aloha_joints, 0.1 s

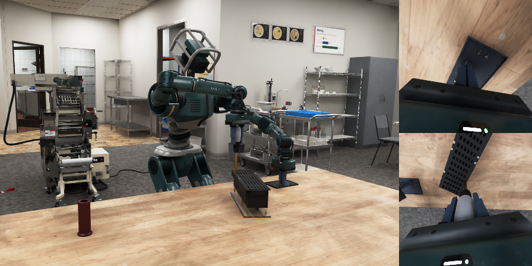R joints 110 35 -109 94 106 -82 55, 487 -156 254, 0 0 -100, 0 -100 0, 35. L joints 58 25 -72 70 62 -83 129, 532 159 16, 0 -1 -100, -100 4 0, 2. Torso joints 400. Base. Camera 1454 -1353 502, -70 70 -14, 71 71 2
[1.016, 0.443, -1.256, 1.222, 1.087, -1.447, 2.260, 0.02, 1.920, 0.603, -1.905, 1.636, 1.848, -1.426, 0.965, 0.31, 0.400, 0.000, 0.000, 0.000]

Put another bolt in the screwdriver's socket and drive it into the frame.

[1.008, 0.467, -1.225, 1.272, 1.119, -1.451, 2.274, 0.03, 1.927, 0.599, -1.897, 1.634, 1.856, -1.439, 0.968, 0.00, 0.400, 0.000, 0.000, 0.000]
